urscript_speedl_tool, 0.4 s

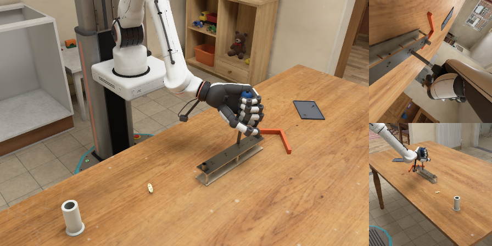R 229 548 805, 51 18 -84, 82 17 54, 0, tips 49 92 145, 29 60 90, 8 56 92, -14 51 85, -31 49 81. Base. Camera 717, 1 55 84, 100 -1 0

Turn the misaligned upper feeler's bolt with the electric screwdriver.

speedl(in_tool([0.008, -0.042, -0.009, 0.51, 0.10, 0.08]), a=5)
rq_move(255)
set_thumb([0.000, 0.000, 0.000])
set_index([0.000, 0.000, 0.000])
set_middle([0.000, 0.000, 0.000])
set_ring([0.000, 0.000, 0.000])
set_little([0.000, 0.000, 0.000])
set_base([0.000, 0.000, 0.000])
